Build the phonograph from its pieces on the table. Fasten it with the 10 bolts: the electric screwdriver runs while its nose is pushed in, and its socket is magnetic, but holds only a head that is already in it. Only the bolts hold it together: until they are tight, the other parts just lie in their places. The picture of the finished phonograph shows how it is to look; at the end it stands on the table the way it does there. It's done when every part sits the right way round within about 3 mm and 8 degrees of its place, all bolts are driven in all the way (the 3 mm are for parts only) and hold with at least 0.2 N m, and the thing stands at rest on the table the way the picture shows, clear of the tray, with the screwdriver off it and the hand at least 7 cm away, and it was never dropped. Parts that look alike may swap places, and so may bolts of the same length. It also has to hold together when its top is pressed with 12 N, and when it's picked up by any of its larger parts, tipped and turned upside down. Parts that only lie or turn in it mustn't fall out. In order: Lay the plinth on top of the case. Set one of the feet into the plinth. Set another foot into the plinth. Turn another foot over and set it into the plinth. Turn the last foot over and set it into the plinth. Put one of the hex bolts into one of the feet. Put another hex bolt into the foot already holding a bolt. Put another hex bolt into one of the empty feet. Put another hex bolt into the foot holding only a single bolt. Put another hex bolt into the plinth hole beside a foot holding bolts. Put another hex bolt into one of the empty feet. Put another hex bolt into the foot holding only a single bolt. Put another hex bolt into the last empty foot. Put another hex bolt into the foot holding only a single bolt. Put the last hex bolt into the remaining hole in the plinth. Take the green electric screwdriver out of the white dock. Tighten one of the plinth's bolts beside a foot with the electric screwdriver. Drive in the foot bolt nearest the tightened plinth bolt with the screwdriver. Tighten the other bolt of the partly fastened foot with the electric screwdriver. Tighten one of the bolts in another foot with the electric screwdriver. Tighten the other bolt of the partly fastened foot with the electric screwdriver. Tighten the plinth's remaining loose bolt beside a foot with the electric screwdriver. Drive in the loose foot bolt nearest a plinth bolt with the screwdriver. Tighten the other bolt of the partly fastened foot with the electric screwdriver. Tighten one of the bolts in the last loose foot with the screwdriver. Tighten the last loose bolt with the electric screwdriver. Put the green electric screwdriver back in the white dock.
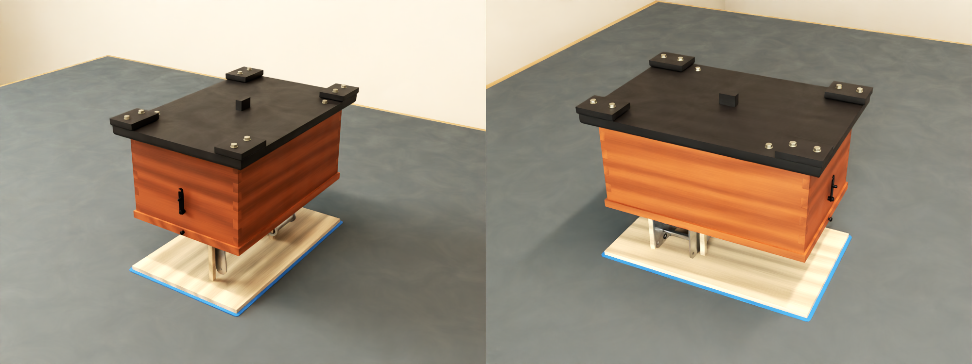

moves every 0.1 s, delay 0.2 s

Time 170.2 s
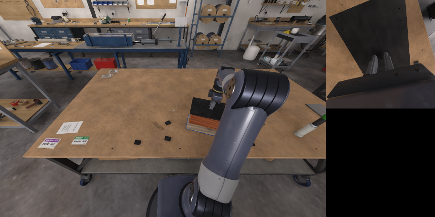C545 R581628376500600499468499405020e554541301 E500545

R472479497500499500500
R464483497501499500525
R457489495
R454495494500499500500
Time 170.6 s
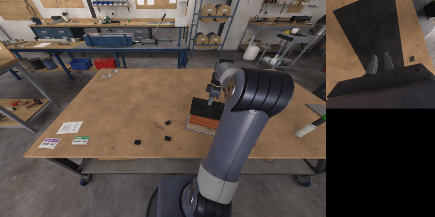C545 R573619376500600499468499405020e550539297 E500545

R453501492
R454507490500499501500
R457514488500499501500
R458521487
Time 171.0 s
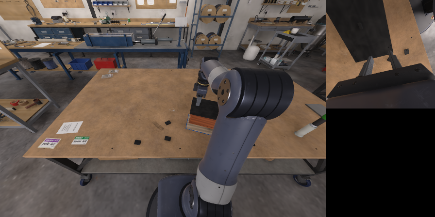C545 R554616373501600500470500405045e543536292 E500545

R460526486500499500500
R462530485
R466533482500499501500
R469535480
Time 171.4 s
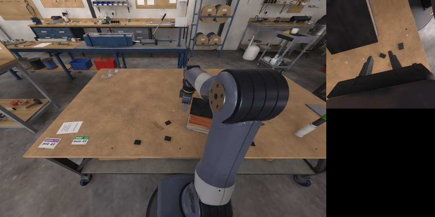C545 R535625368501600500471500404045e538535290 E500545

R473535478501499501500
R475536477
R478537475
R482536476500499500500
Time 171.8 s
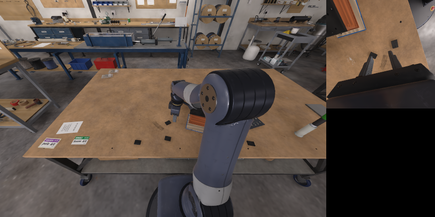C545 R521640360500600500472500404045e533535291 E500545

R486533478
R490529482
R494523487
R497518492500500501500
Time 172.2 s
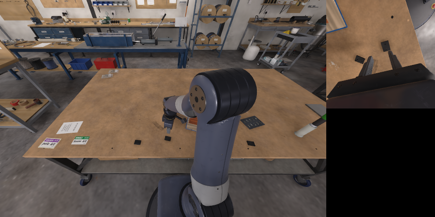C545 R512657350501600500473501404045e529537294 E500545

R499512496
R501506499
R501502499
R501501499
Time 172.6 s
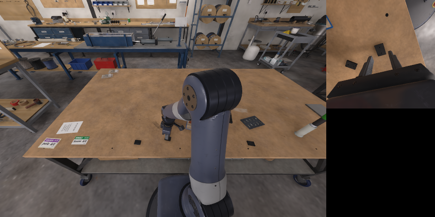C545 R510665347500600500473500404045e526539298 E500545

hold
hold
hold
hold
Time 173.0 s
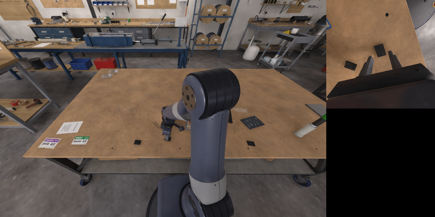C545 R510666347500600500473500404045e526539298 E500545

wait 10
R501500500
R501504500
R501509500500499500500
R501514500
R501516500
R502516500
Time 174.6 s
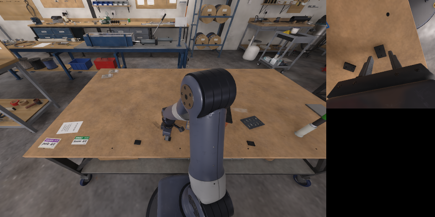C545 R510669347500600500474500403045e526540300 E500545

R502513500
R502509499
R501505499
hold
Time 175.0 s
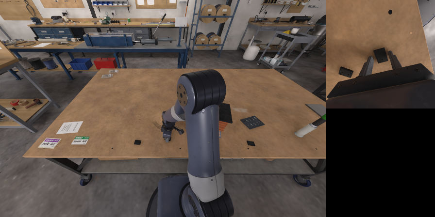C545 R511676347500600500474500403045e524544305 E500545

hold
R501499500500500500460
R501499499500500500460
R501500499500500500460
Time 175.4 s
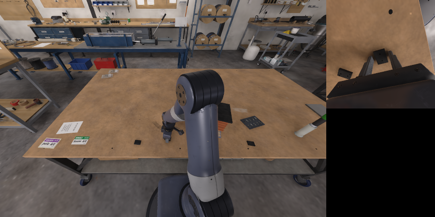C545 R511677347500600500474500403045e524544306 E500545

R500500500500500500465
hold
hold
hold
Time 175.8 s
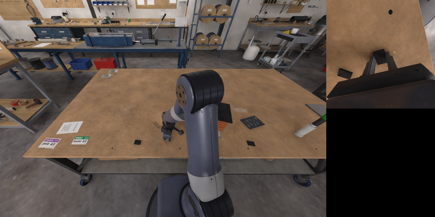C545 R511677347500600500474500403031e524544306 E500545

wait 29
R501497499
R500494499
R500490501
R501486503
R501481508
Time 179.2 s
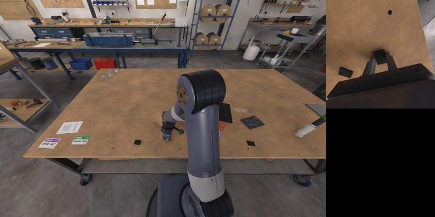C545 R511675347500600500474500403031e524544305 E500545

R502477514
R503475523
R505474530
R508474534500501500500
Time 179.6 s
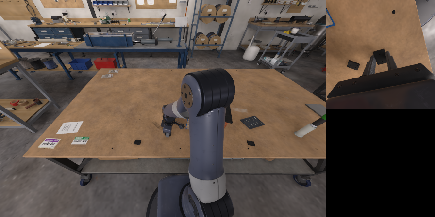C545 R511666352500600500474500403031e526541301 E500545

R512473536
R514471536500501500500
R515471535500501500500
R517471534500501500500
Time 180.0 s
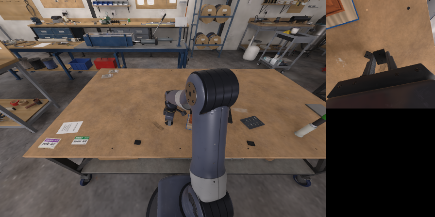C545 R515654367500600500473500404031e529541303 E500545

R519470533500501500500
R522469532500501500500
R525471531500501500500
R527472530
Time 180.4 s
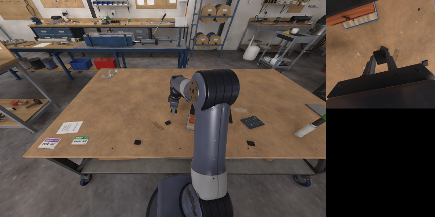C545 R523641382500600499472499404031e533543307 E500545

R530472528501501500500
R532474525
R535476523500501500500
R537479522500502500500
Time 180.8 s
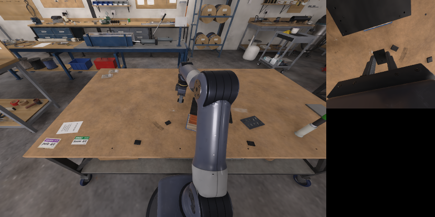C545 R536628395499600500470499405031e537547313 E500545

R537483519
R533491514
R527498510500501500500
R520503506
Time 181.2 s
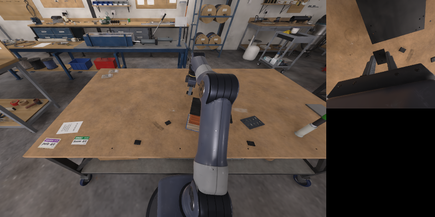C545 R552620404499600499469499405031e544553319 E500545

R512507503
R505508501
R502506500
hold
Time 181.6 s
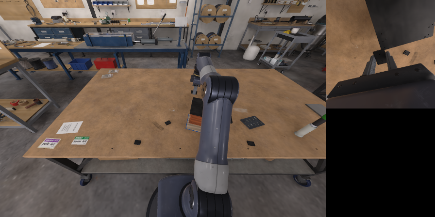C545 R559622407499600499468499405031e548557323 E500545

R500500499
hold
hold
hold
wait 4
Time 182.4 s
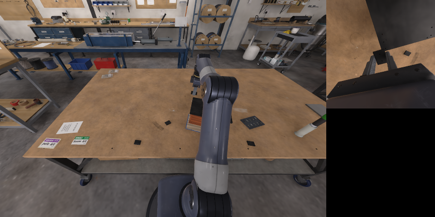C545 R559624407499600499468499405031e548557324 E500545

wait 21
R501500498
R501501497
R502502495
R502502495
R502502496
R502503496
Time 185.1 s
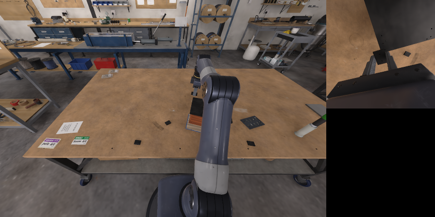C545 R560625406499600499468499405031e548556323 E500545

R502502495
R502502495
R502502495
R503502496
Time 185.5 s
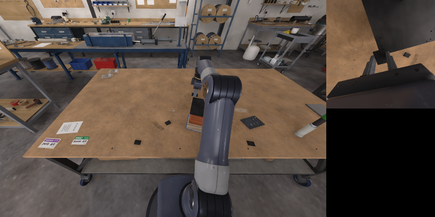C545 R560626404499600499468499405031e549555322 E500545

R502502496
R502502495
R502502495
R503503496
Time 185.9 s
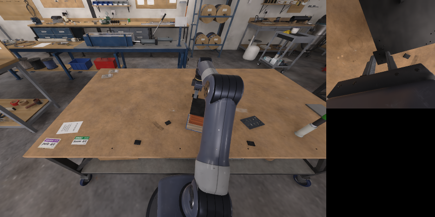C545 R561627403499600499468499405031e549554321 E500545

R502503496
R502502495
R502502496
R501502498
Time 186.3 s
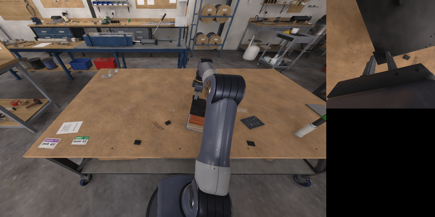C545 R562629401499600499468499405031e549554320 E500545

R500503499
R500503499
R500503499
R500503499
